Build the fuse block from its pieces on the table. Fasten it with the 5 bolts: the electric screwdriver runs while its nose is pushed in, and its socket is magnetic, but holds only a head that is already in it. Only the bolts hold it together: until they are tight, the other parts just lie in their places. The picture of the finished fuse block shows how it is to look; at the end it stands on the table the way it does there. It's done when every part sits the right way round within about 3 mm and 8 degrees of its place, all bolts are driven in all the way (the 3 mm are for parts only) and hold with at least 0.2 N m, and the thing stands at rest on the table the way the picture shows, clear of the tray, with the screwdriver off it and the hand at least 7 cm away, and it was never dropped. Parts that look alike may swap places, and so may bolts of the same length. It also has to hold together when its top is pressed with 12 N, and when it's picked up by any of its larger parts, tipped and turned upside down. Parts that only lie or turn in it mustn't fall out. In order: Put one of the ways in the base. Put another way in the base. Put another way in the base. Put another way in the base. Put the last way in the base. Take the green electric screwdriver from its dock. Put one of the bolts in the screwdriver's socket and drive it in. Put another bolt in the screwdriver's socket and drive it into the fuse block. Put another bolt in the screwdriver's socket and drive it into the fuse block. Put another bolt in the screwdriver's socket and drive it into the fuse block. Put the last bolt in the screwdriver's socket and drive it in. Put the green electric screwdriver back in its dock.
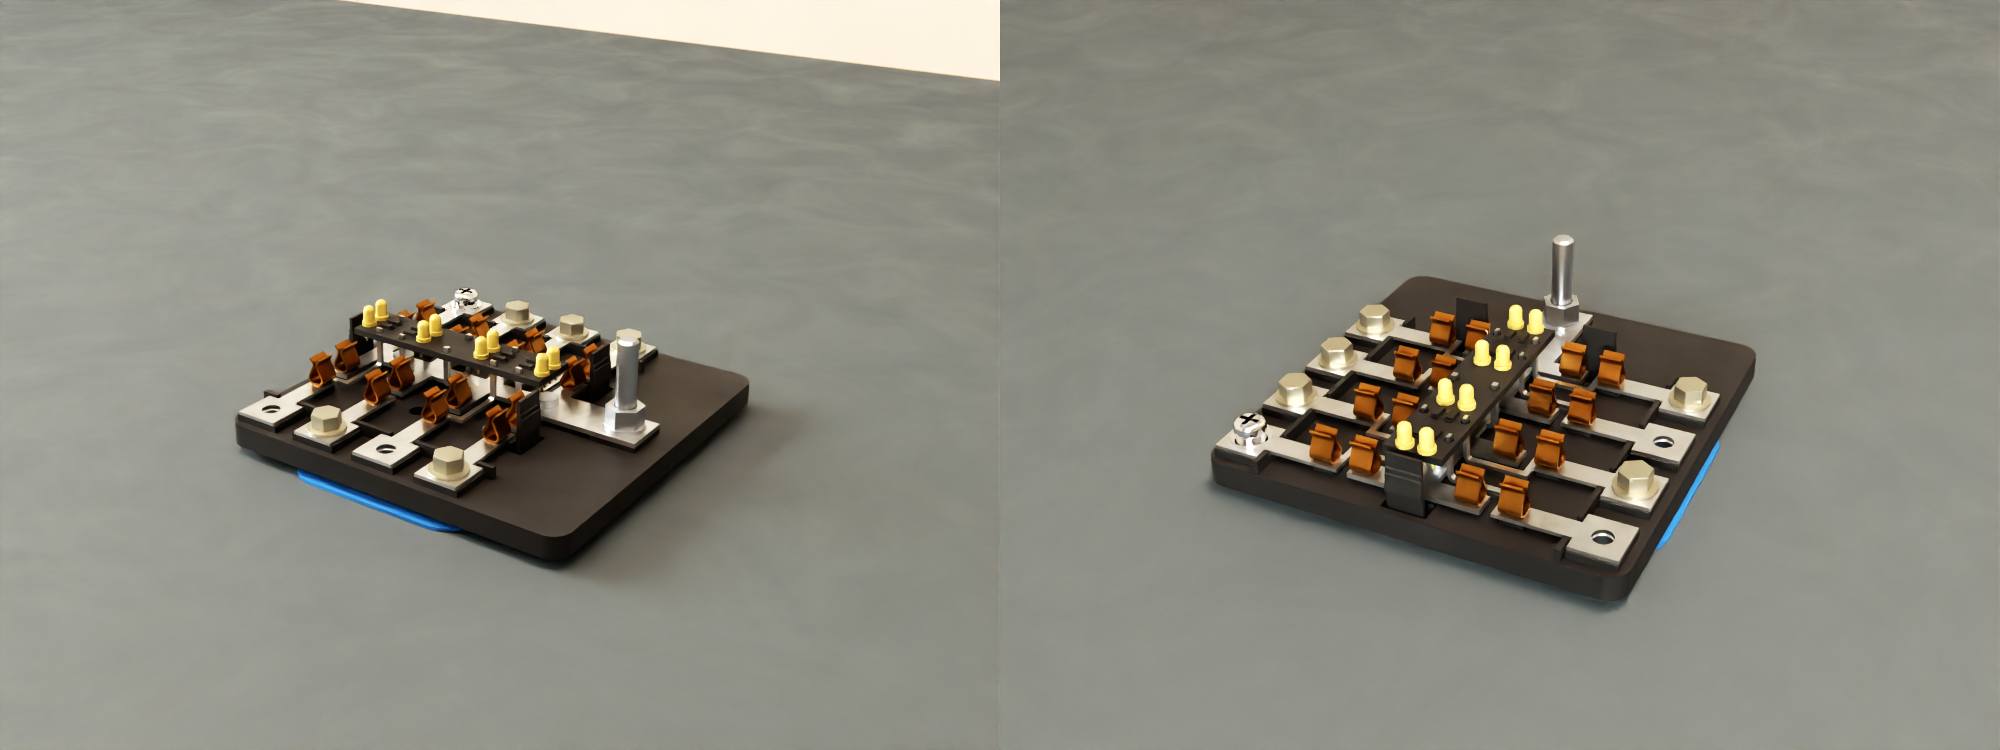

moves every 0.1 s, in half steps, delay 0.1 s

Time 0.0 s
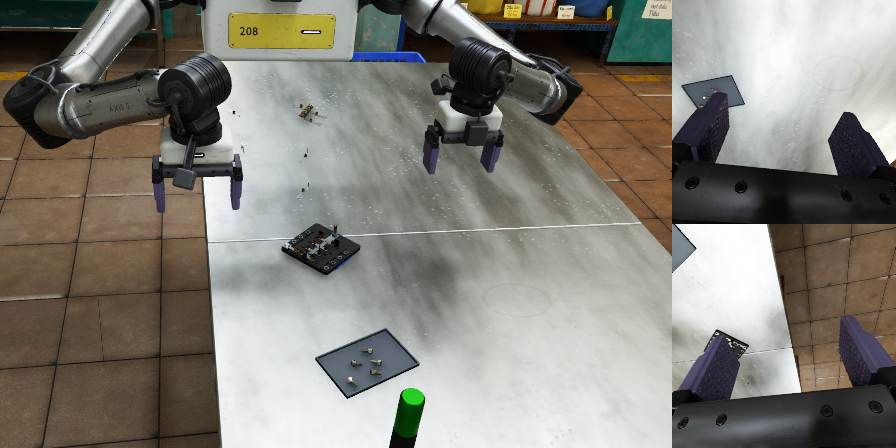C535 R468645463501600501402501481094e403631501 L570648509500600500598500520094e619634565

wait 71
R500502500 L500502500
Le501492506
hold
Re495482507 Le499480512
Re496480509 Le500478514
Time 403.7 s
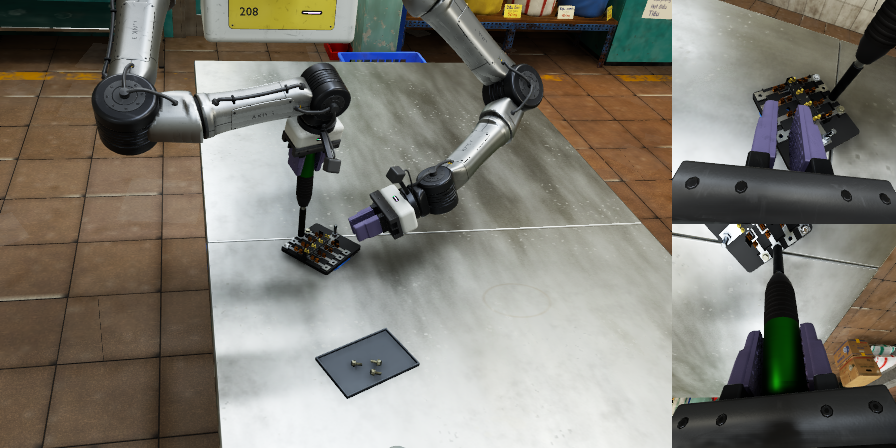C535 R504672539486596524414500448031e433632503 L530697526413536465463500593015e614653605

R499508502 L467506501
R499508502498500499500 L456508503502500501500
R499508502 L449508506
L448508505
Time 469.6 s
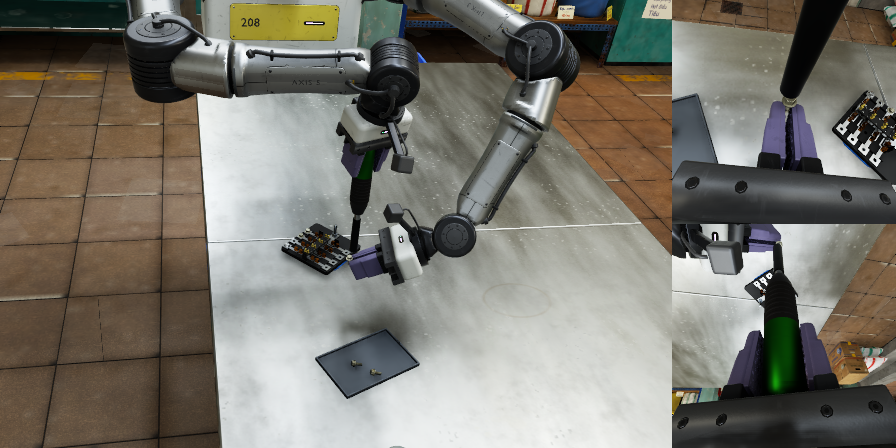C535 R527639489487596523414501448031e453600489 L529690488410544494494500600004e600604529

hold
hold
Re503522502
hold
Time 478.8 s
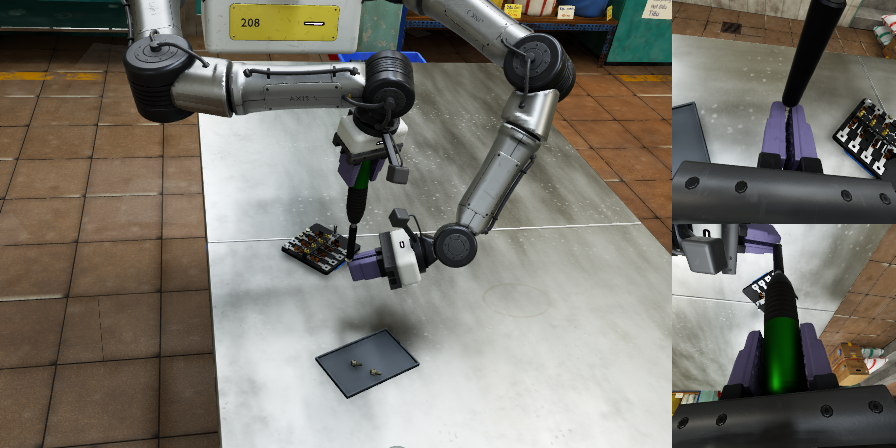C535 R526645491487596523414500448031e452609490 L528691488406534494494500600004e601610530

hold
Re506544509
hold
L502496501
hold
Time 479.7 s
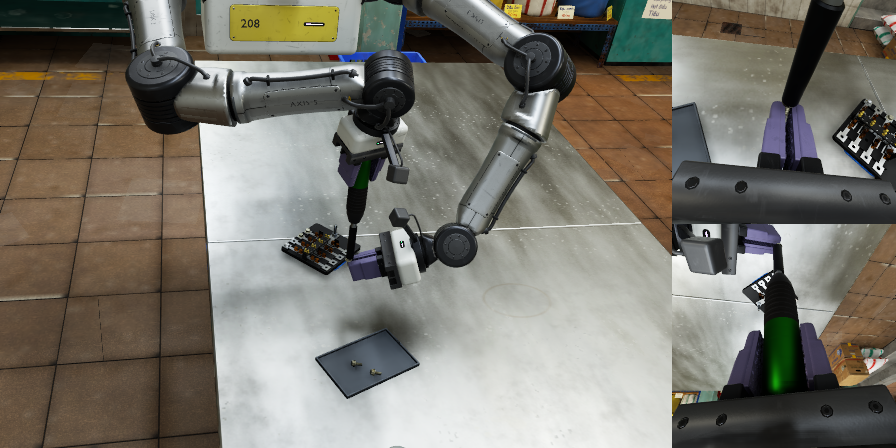C535 R526645491487597523415500448031e453614491 L528690488406534494494500600004e601610530

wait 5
R500500500
R500492500
R501482498
R503476495
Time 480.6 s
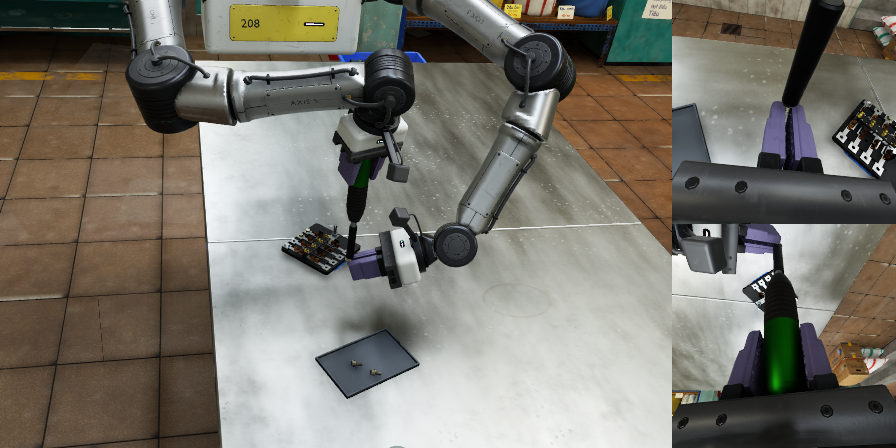C535 R526644491487597523414500448031e453614491 L528690488406533494494500600004e601610530

R505474493
R505478493
R503484495 L500502500
R502492497 L500502500
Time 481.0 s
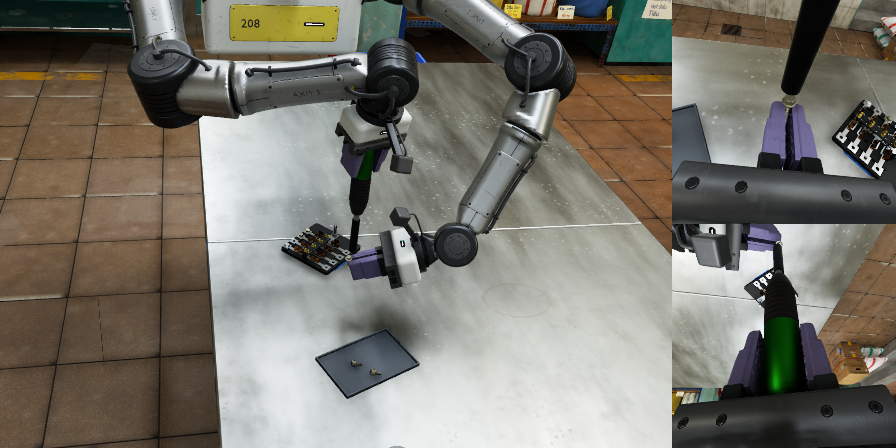C535 R527639489487596523414501448031e454611491 L528690488406533494494500600004e601610530

hold
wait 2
Re502514504
hold
hold
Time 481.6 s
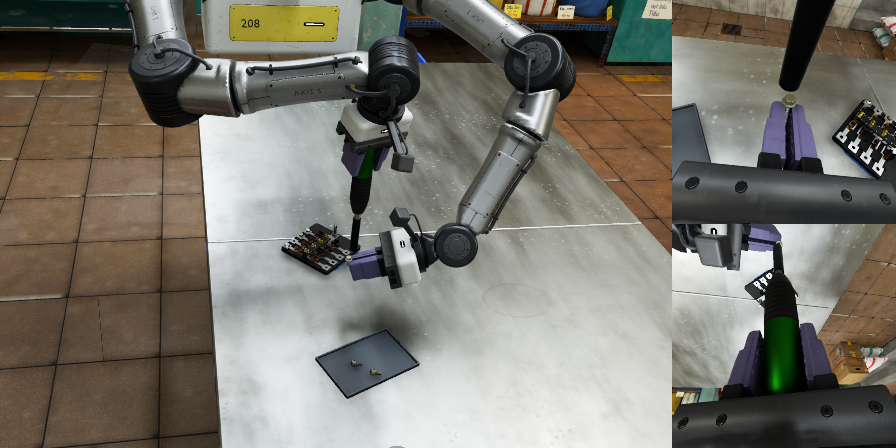C535 R527639489487597523414501448031e454612491 L528690488406533494494500600004e601610530

hold
hold
hold
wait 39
Re495478494
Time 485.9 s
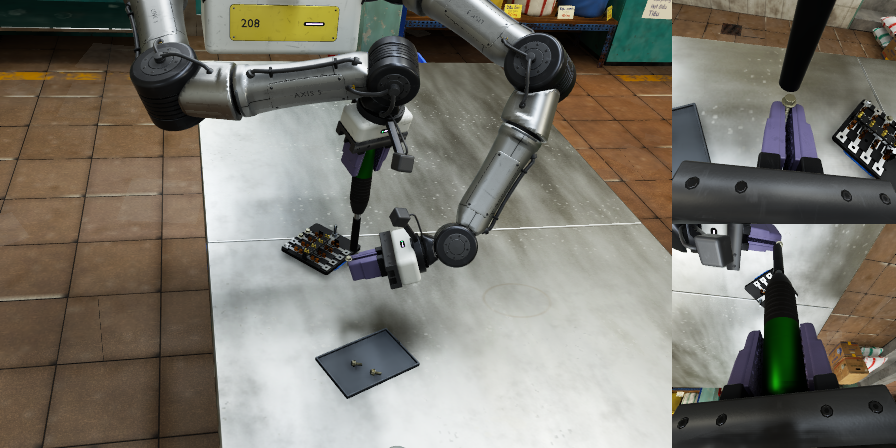C535 R527639489487597523414501448031e454613491 L528690488406533494494500600004e601610530

Re490454490
Re488438489
Re490434490
Re493436493
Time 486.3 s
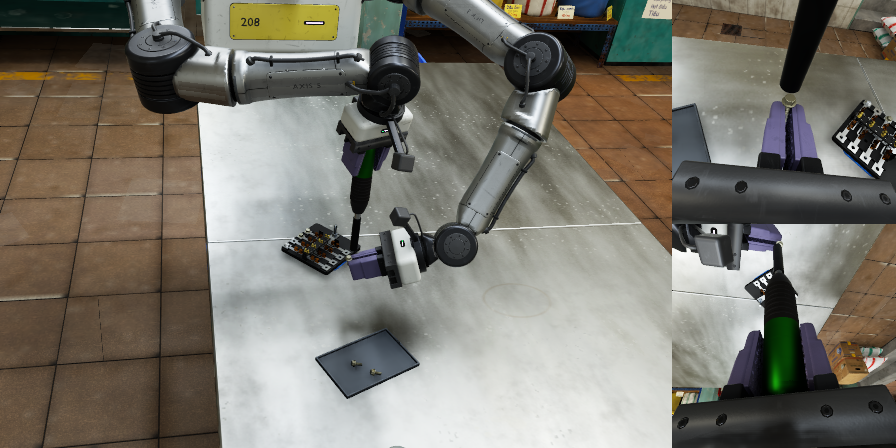C535 R527639489487596523415501448031e453602489 L528690488406533494494500600004e601610530

Re495442497
hold
hold
hold
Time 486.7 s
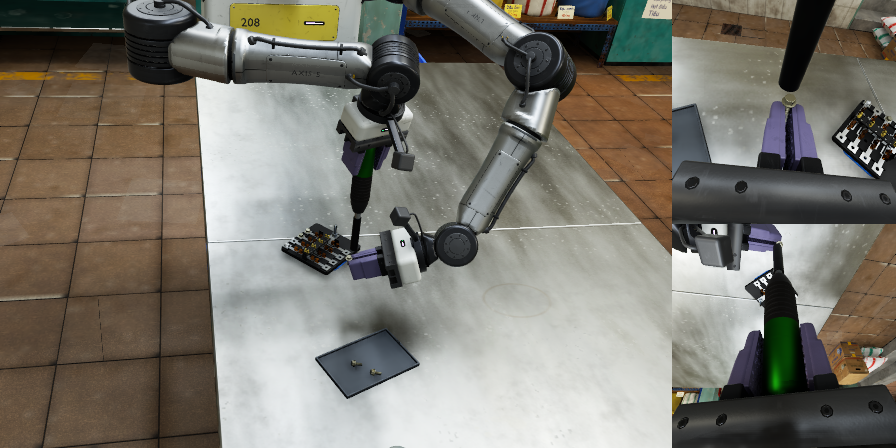C535 R527639489487597523414501448031e452594489 L528690488406533494494500600004e601609530

hold
hold
hold
R496504502
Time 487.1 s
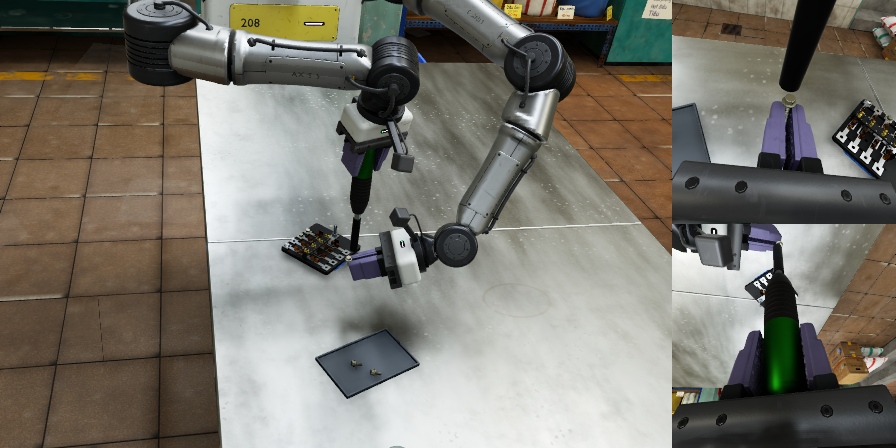C535 R527639489487597523414501448031e452595489 L528690488406533494494500600004e601610530

R493512507
R493518507
R496518502
R498512499
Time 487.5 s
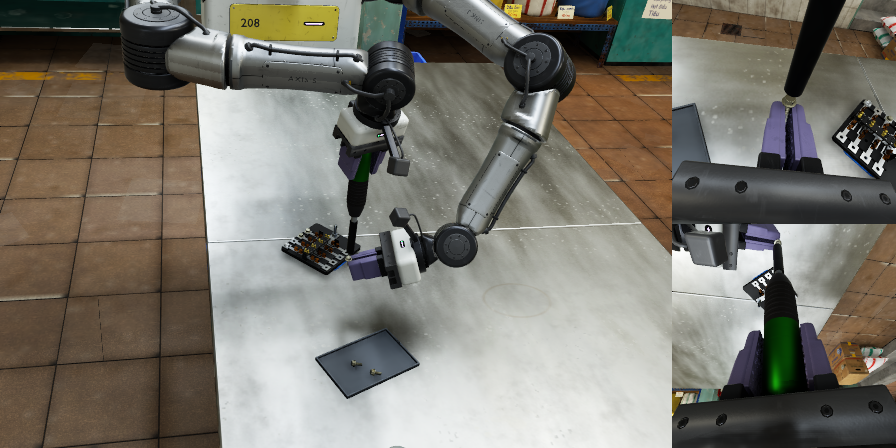C535 R525642490487596523415501448031e451597488 L528690488406533494494500600004e601610530

hold
R500500500
hold
Re500514500
hold
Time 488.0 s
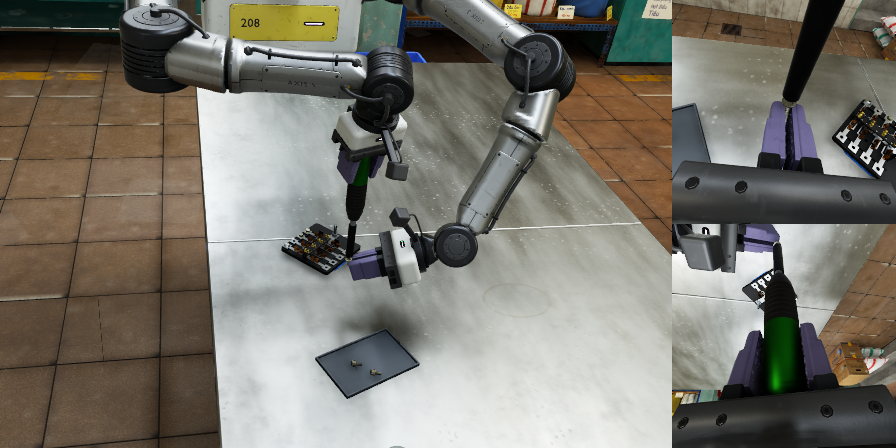C535 R525643490487597523414501448031e450598488 L528690488406533494494500600004e601610530

hold
hold
hold
L500500500
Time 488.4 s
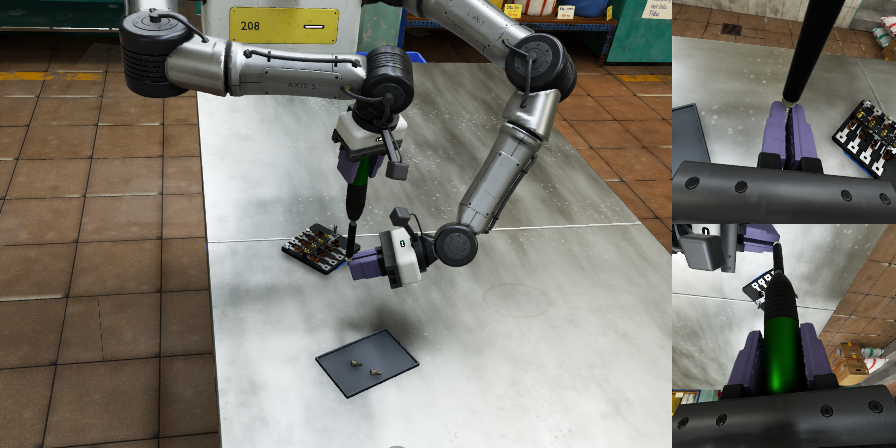C535 R525643490487597523414501448031e450599488 L528690488406533494494500600004e602610530

hold
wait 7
R500500500
hold
hold
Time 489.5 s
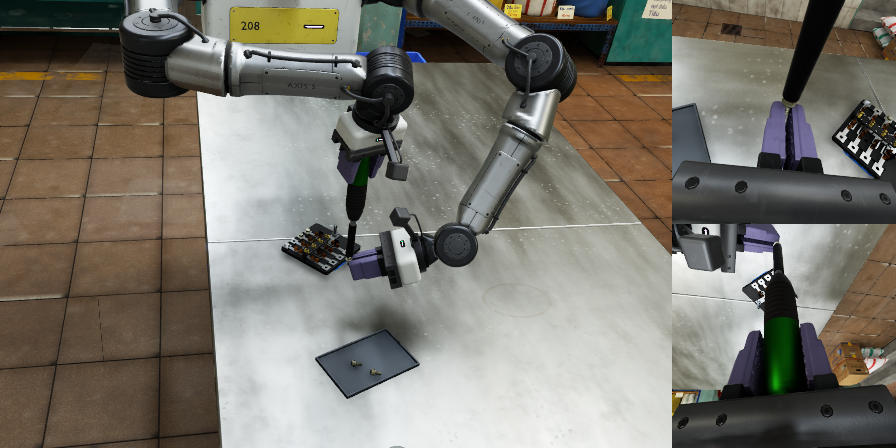C535 R525644490487597523414501448031e450599488 L528690488406533494494500600004e602610530

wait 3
R501500498
R501504498
R500506500
R500506500
